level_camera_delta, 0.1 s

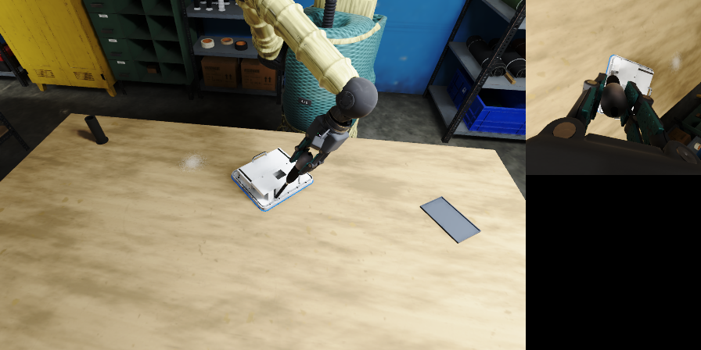R 110 551 562, -40 91 8, -55 -31 78, 32. Base. Camera 750, 0 73 68, 100 1 0

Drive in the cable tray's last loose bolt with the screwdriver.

R495497501499499496490 B500500500
